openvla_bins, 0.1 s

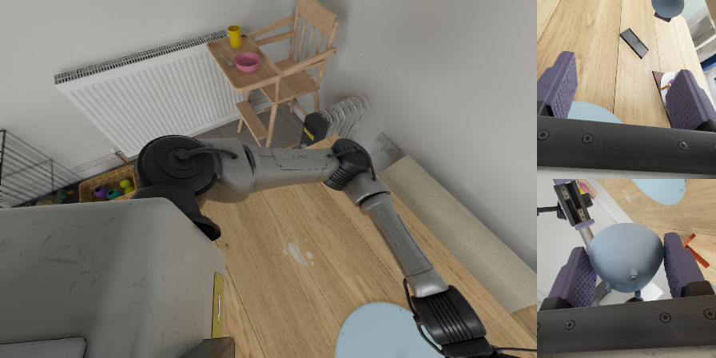R 400 587 156, -26 -50 83, -31 85 42, 66. L 363 374 291, 40 87 -30, -79 16 -59, 88. Base. Camera 632, 0 -50 -87

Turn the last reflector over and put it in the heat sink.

130 111 133 141 132 120 167 130 126 122 119 137 123 238 128 128 128
